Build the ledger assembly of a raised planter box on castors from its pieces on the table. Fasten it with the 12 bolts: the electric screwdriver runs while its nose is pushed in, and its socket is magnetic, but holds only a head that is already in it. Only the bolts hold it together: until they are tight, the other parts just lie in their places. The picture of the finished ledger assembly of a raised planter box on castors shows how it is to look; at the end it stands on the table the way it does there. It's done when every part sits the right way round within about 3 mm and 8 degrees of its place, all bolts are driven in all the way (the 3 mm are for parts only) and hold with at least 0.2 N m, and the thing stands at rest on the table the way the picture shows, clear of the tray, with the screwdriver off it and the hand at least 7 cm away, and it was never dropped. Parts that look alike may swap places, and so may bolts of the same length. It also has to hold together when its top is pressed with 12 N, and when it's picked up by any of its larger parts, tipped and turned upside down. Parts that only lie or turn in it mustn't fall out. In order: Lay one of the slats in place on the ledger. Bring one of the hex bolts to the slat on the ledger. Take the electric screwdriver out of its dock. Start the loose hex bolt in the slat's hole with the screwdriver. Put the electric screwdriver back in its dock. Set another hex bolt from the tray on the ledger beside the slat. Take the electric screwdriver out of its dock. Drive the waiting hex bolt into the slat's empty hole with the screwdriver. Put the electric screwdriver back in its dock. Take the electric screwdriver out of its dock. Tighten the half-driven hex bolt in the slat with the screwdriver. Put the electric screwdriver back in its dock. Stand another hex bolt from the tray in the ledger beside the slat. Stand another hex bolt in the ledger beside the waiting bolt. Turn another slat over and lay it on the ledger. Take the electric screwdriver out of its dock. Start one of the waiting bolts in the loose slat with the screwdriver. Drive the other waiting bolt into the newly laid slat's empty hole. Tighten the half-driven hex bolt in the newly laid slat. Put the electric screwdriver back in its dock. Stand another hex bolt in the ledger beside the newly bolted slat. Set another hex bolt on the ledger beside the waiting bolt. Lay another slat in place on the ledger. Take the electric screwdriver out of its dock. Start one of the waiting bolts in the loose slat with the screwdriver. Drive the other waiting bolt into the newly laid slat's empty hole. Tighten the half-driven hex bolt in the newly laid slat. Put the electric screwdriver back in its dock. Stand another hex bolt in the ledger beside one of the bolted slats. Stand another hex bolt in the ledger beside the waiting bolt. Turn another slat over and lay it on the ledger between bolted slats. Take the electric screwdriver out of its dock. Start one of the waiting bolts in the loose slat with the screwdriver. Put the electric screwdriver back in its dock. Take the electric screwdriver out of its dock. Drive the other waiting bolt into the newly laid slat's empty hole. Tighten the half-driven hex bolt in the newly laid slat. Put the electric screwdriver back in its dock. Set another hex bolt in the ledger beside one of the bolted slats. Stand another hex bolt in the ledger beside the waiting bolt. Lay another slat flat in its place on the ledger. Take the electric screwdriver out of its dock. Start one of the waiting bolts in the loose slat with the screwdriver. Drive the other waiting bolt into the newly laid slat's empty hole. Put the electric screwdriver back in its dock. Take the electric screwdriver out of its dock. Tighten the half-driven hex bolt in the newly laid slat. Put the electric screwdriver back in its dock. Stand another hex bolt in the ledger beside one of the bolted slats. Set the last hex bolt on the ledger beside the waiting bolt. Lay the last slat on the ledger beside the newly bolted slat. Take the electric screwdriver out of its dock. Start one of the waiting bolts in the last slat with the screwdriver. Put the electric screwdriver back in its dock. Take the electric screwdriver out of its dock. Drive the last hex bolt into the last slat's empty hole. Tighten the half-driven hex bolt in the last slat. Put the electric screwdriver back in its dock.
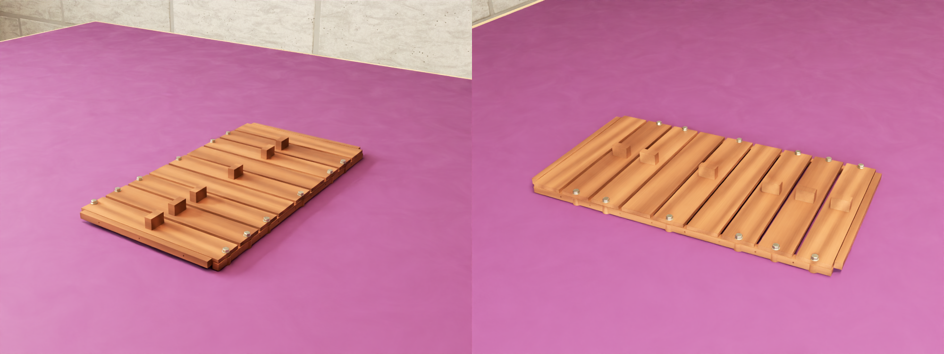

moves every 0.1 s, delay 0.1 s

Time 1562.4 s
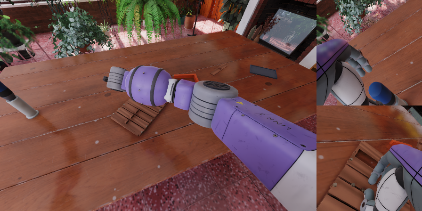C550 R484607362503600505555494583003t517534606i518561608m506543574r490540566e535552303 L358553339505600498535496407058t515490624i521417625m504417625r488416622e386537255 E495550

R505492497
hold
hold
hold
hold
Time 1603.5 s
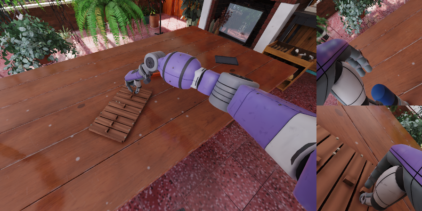C550 R472607373494600505406492534005t515533624i516561625m506544571r490541564e553555315 L338553303505600499556496417058t515490624i521417625m504417625r488416622e384538228 E482550

R500489500r500500502
R500481500i500502500
R500480500i500501500m500500501
R500483500e504490504
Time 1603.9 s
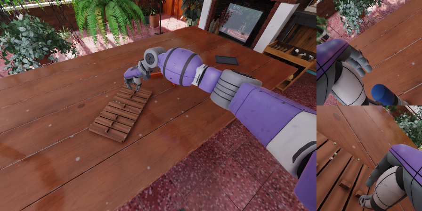C550 R471602373494600505406492534009t515530624i515564625m506544574r490540566e554553316 L338553303505600499556496417058t515490624i521417625m504417625r488416622e384538228 E482550

R500491500
hold
hold
hold
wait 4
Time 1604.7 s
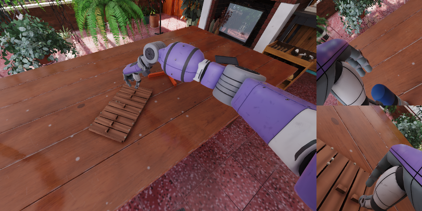C550 R471598372494600505406492534009t515530624i515564625m506544574r490540566e555550317 L338552303505600499556496417058t515490624i521417625m504417625r488416622e384537228 E482550

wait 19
E505500
E526500
E558500
E591500
E609500
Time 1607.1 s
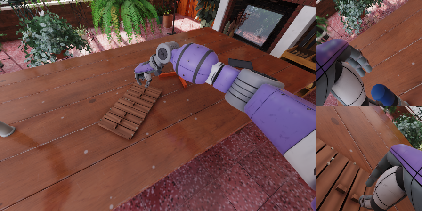C550 R491598376494600506412492547009t515530624i515564625m506544574r490540566e565550309 L349552325505600498544496410058t515490624i521417625m504417625r488416622e384537245 E490550

E608500
E586500
hold
hold
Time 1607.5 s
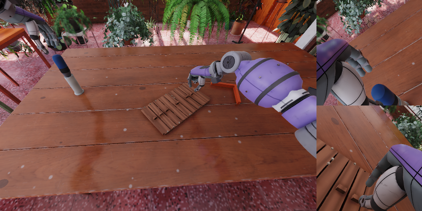C550 R550598368497600508439492579009t515530624i515564625m506544574r490540566e591550276 L401552381504600497502496400058t515490624i521417625m504417625r488416622e399537293 E514550

hold
hold
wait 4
L499501499501500501500
L499502498502500502500
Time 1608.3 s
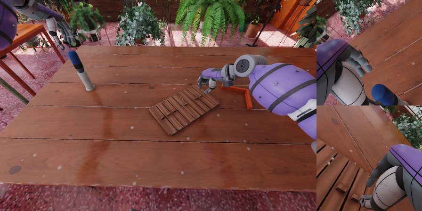C550 R557598366498600508443492582009t515530624i515564625m506544574r490540566e593550272 L408552386504600496497496400058t515490624i521417625m504417625r488416622e402537298 E517550

L498503498502500502500
L498504497502500502500
L499502498502501502500
L500501499
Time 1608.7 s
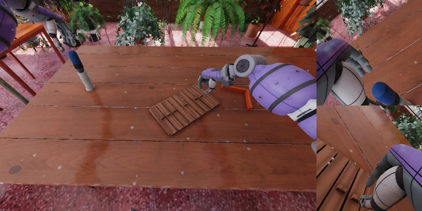C550 R557598365498600508443492582009t515530624i515564625m506544574r490540566e593550272 L408554385501600499498499400058t515490624i521417625m504417625r488416622e400539296 E517550

hold
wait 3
Rt501504497i500498501
Rt503513487i501493501
Rt505517471i501487500
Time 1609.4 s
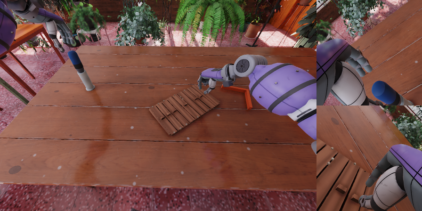C550 R557598366498600508443492582009t515530624i515564625m506544574r490540566e593550272 L407554385500600500497500400058t515490624i521417625m504417625r488416622e400539295 E517550

Rt505512463i502486499
Rt503501470
Rt501496485i501495499
Rt500499493i500497499
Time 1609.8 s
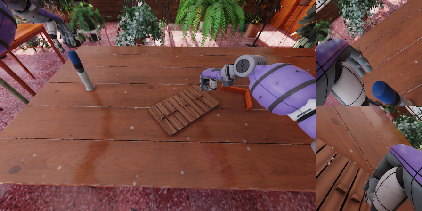C550 R557598366498600508443492582000t521546589i517551626m506544574r490540566e593550272 L408554385500600500497500400058t515490624i521417625m504417625r488416622e400539295 E517550

Rt500500497
hold
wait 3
R499495499
R499488499501501500500
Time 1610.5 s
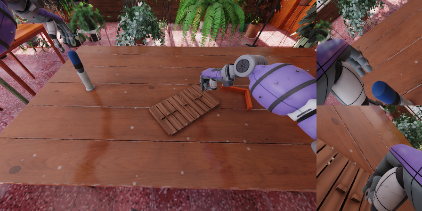C550 R557598366498600508443492582000t521544581i517548625m506544574r490540566e593550272 L408554385500600500497500400058t515490624i521417625m504417625r488416622e400539295 E517550

R497489497
R495496495502501501500
R494501493503500502500
R493502492503500503500
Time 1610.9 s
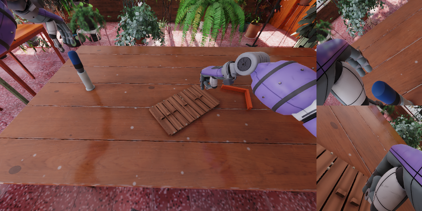C550 R556595365498600509444491583000t521544581i517548625m506544574r490540566e595550271 L408554385500600500497500400058t515490624i521417625m504417625r488416622e400539295 E517550

R493502492503501502500
R493502493503501502500
R492502493503501502500
R493502493502501502500
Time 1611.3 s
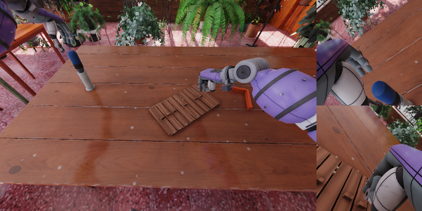C550 R553595362495599514445486583000t521544581i517548625m506544574r490540566e598553267 L408554385500600500497500400058t515490624i521417625m504417625r488416622e400539295 E517550

R493502493502500502500
R493503493503500502500
R490503489505501503500
R484504484506502504500
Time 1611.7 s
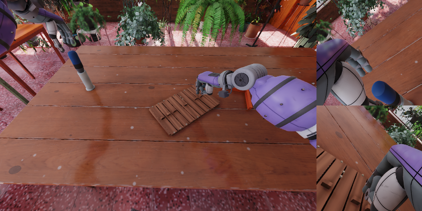C550 R549596358492598518447480582000t521544581i517548625m506544574r490540566e599555264 L408554385500600500497500400058t515490624i521417625m504417625r488416622e400539295 E517550

R475506476509502506500
R468508470512503508500
R465509466513503509500
R465509465513503510500
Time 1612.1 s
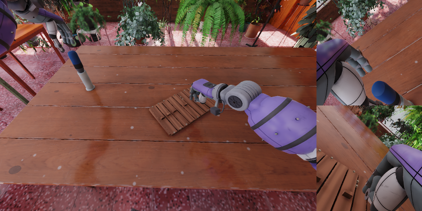C550 R539599349484594531452465580000t521544581i517548625m506544574r490540566e601564254 L408554385500600500497500400058t515490624i521417625m504417625r488416622e400539295 E517550

R472508471511502508500
R480508479509502506500
R488505489
R495503496502501501500
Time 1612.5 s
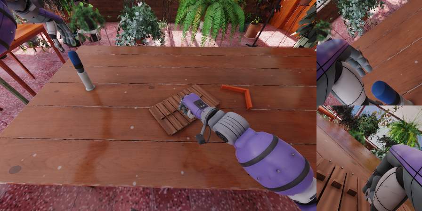C550 R528601338476586545459449575000t521544581i517548625m506544574r490540566e596579239 L408554385500600500497500400058t515490624i521417625m504417625r488416622e400539295 E517550

hold
hold
hold
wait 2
R500502500
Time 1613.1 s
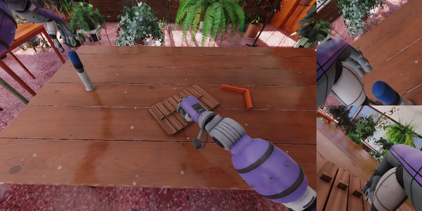C550 R526602337475584548461446574000t521544581i517548625m506544574r490540566e595581238 L408554385500600500497500400058t515490624i521417625m504417625r488416622e400539295 E517550

R500504500
R500506499500499500500
R500506499
R500505500
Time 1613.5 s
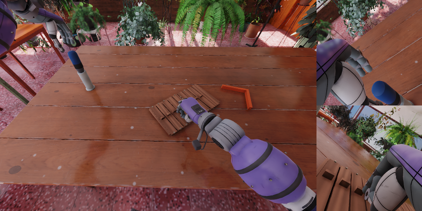C550 R526604336475584548460446574000t521544581i517548625m506544574r490540566e595582237 L408554385500600500497500400058t515490624i521417625m504417625r488416622e400539295 E517550

R500506500
R500505500
R500505500
R500505500
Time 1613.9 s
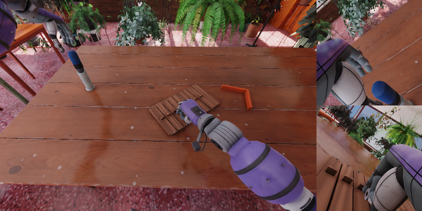C550 R526606336474584548460446574000t521544581i517548625m506544574r490540566e594582237 L408554385500600500497500400058t515490624i521417625m504417625r488416622e400539295 E517550

R501505500
R501505500
R500505500
R500505500
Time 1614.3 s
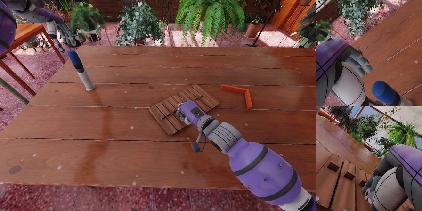C550 R526608336475584548460446574000t521544581i517548625m506544574r490540566e594583236 L408554385500600500497500400058t515490624i521417625m504417625r488416622e400539295 E517550

R500505500i500499500
R500499500i500498499
R500499500i500499500
hold
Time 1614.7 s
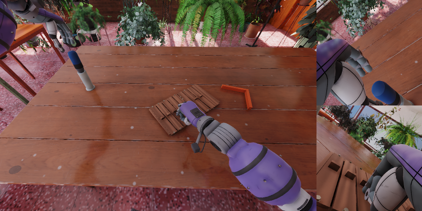C550 R526608336474584548460445574000t521544581i517546624m506544574r490540566e593583236 L408554385500600500497500400058t515490624i521417625m504417625r488416622e400539295 E517550

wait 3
Ri500502501
R500498500
R500496500
R500496501
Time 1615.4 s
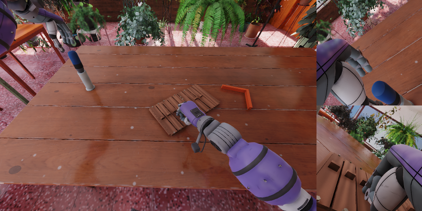C550 R526608336475584548460446574000t521544581i517548625m506544574r490540566e594583236 L408554385500600500497500400058t515490624i521417625m504417625r488416622e400539295 E517550

hold
Ri500499500
hold
hold
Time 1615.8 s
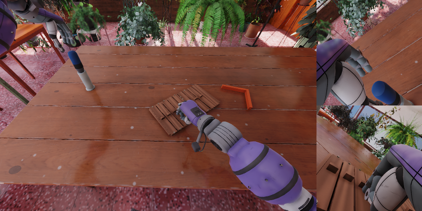C550 R526607336474584548460446574000t521544581i517549625m506544574r490540566e594582236 L408554385500600500497500400058t515490624i521417625m504417625r488416622e400539295 E517550

hold
L500502500t500499500
L500510501498500500500
L499520502497500500500t500498500r500501500
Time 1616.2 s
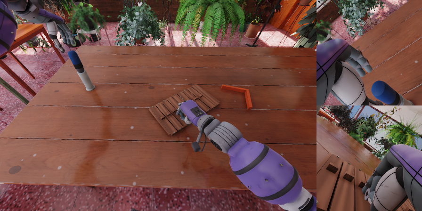C550 R526607336474584548460446574000t521544581i518547624m506544574r490540566e594582237 L407555385500600500497500400057t515489624i521417625m504417625r488416622e400539295 E517550

L500527502497500500500i500501500m500501500
L500529501498500500500i500502500m500502500r500502500
L500529500t500495500i500503500m501501500
L499528499t500491500i500505500m501502500r500502500
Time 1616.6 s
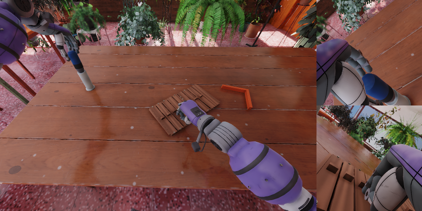C550 R526607336474584548460446574000t521544581i518547624m506544574r490540566e594582237 L407566386500600496496496400055t515488624i521419625m504418625r488418622e400542295 E517550

L499526499t501487499i500507500m500503500
L500521499t500503500i500499500m500501500
L501512500
hold
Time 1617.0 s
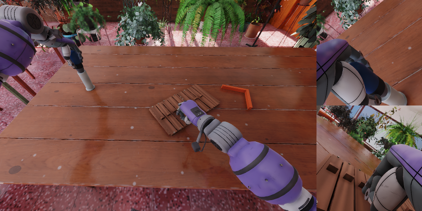C550 R526607336474584548460446574000t521544581i518547624m506544574r490540566e594582237 L407576385500600496496496400045t515481624i521422625m504420625r488419622e399546292 E517550

hold
hold
hold
L500502500
L500504500499499500500
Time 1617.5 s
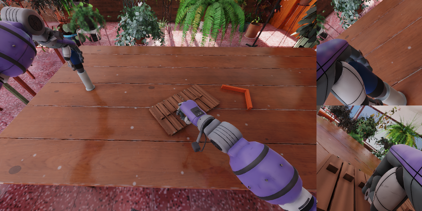C550 R526607336475584548460446574000t521544581i518547624m506544574r490540566e594582237 L407576385500600496496496400052t515487624i521420625m504420625r488419622e399547292 E517550

L500505500
L500505500
L501505500
L501505500
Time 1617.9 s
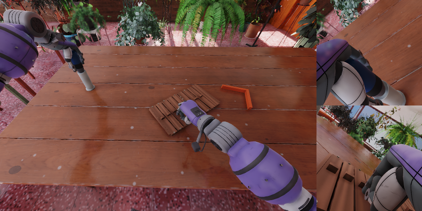C550 R526607336474584548460446574000t521544581i518547624m506544574r490540566e594582237 L407578385500600495497495400052t515487624i521420625m504420625r488419622e400547292 E517550

L500505500
L500505500
L500504500
L500505500
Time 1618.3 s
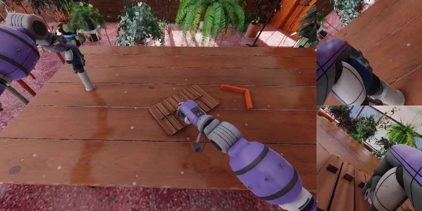C550 R526607336474584548460446574000t521544581i518547624m506544574r490540566e594582237 L407580385500600495497495400052t515487624i521420625m504420625r488419622e400548292 E517550

L500500500
hold
hold
hold
hold
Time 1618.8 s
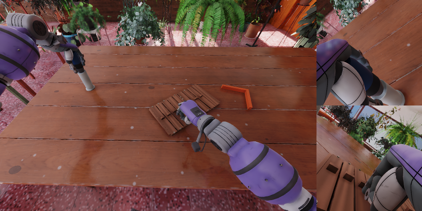C550 R526607336474584548460446574000t521544581i518547624m506544574r490540566e594582237 L408580385500600495497495400052t515487624i521420625m504420625r488419622e400548292 E517550

hold
Lt500498500i500502500m500501500r500502500
Lt500495500i500505500m500504500r500505500
L500501500501501499500r500505500
Lt500496500i500505500m500504500r500505500
L499501500500500500500t500496500i500505500m500504500r500505500
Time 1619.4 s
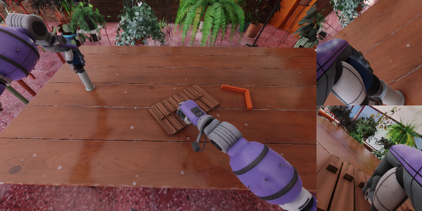C550 R526607336474584548460446574000t521544581i518547624m506544574r490540566e594582237 L408580385500600496497496400045t515483624i521424625m504423625r488423622e400548292 E517550

Lm500504500
Lt500497500m500504500
Lt500495499i500503499m500501500
Lt501485497i500509498m500503499
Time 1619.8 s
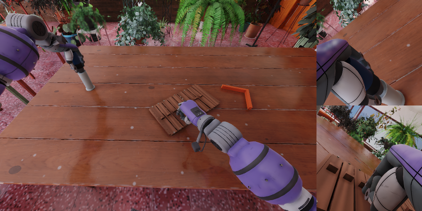C550 R526607336474584548460446574000t521544581i518547624m506544574r490540566e594582237 L407580385500600496497496400036t515479624i521428625m504428625r488428622e400548292 E517550

Lt502477494i500513497m500505498r500505500
Lt501481496i500510498m500504499
L500500501t502472491i499516496m500506499
Lt503469489i499518495
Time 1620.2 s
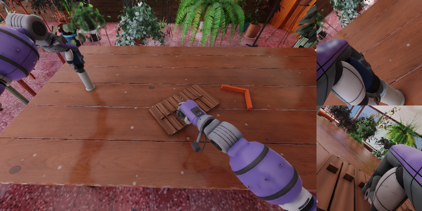C550 R526607336474584548460446574000t521544581i518547624m506544574r490540566e594582237 L407580385500600496497496400029t515475624i521431625m504431624r488432622e400548292 E517550

Lt503469488
Lt503466487i500521494m500507498r500503500
hold
Li499521493
hold
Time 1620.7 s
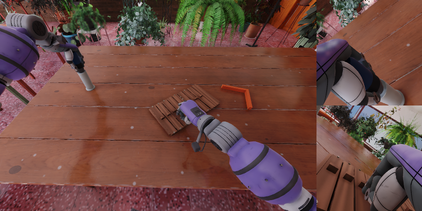C550 R526607336474584548460446574000t521544581i518547624m506544574r490540566e594582237 L407580385500600495497495400027t515475624i522432625m504433624r488435622e400548292 E517550

hold
Lt504465486
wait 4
L500498501
L500492501
L500487501
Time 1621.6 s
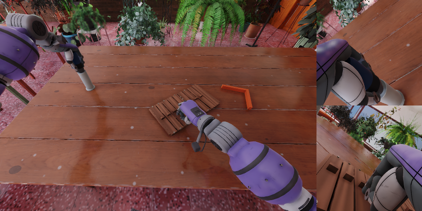C550 R526607336474584548460446574000t521544581i518547624m506544574r490540566e594582237 L408580385500600495497495400027t515475624i521432625m504433624r488436622e400548292 E517550

L500484501t504466487m501507498
L500487501
hold
L500497500
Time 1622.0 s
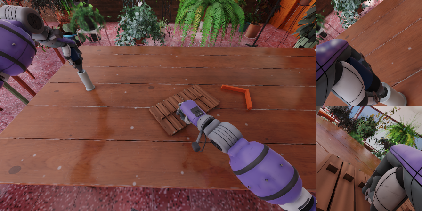C550 R526607336475584548460446574000t521544581i518547624m506544574r490540566e594582236 L408576386500600496497496400027t515475624i521432625m504433624r488436622e400546293 E517550

Lm500508497
hold
hold
L500494500
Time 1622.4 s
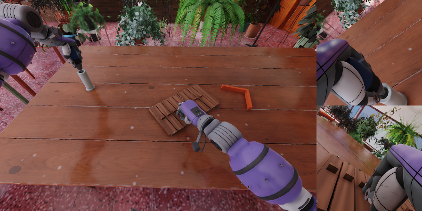C550 R526607336475584548460446574000t521544581i518547624m506544574r490540566e594582236 L407575386500600496497496400027t515475624i521432625m504433624r488436622e400546293 E517550

L499484500
L499474500
L500467500
L501463500
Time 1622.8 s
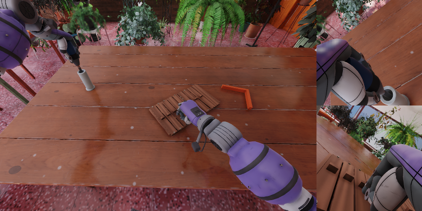C550 R526607336475584548460446574000t521544581i518547624m506544574r490540566e594582236 L407567386500600496497496400027t515474624i521432625m504433624r488436622e400544294 E517550

L501463501
L500467501
L500471500
L500479500t505466487
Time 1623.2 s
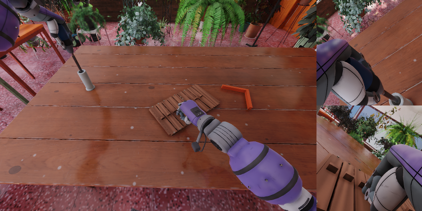C550 R526607336475584548460446574000t521544581i518547624m506544574r490540566e594582236 L407552386500600496497496400027t515474624i521432625m504433624r488436622e403538298 E517550

hold
L500497500500500501500
hold
hold
